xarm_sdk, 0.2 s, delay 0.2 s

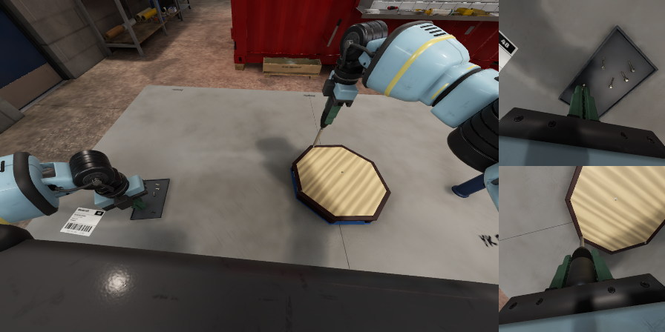R 667 -214 189, 0 0 -100, -100 0 0, 36. L 372 385 15, -1 0 -100, 57 -82 0, 2. Base. Head 5 54. Camera 188 6 539, 58 5 -81, 9 -100 0
right.set_servo_cartesian([666.6, -214.1, 189.4, -179.8, -0.1, -90.1])
right.set_gripper_position(282)
left.set_servo_cartesian([371.7, 384.5, 15.1, -179.7, 0.5, 34.5])
left.set_gripper_position(14)
base.move(0.0, 0.0, 0.0)
head.move(4.9, 54.1)

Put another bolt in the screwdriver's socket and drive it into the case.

right.set_servo_cartesian([666.0, -214.9, 187.0, -179.6, -0.1, -90.1])
right.set_gripper_position(0)
left.set_servo_cartesian([371.4, 384.8, 15.3, -179.8, 0.4, 34.5])
left.set_gripper_position(1)
base.move(0.0, -0.2, 0.0)
